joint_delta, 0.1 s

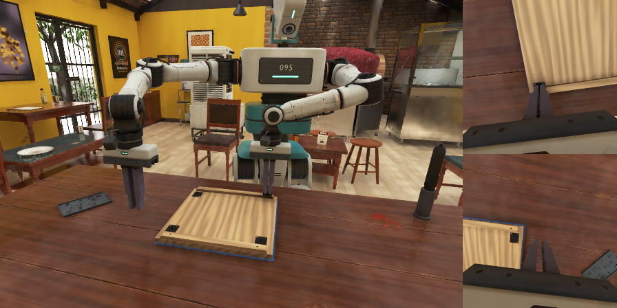R joints 90 55 -107 63 -82 75 21, 533 -470 97, 0 0 -100, -25 -97 0, 11. L joints 82 -2 -105 88 -98 76 79, 359 -82 52, 0 0 -100, -23 -97 0, 3. Torso joints 374. Base. Camera 1149 -231 440, -95 3 -31, 3 100 1

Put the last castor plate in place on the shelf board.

R500500500501499500501500 L494493500462501495470497 B500500500
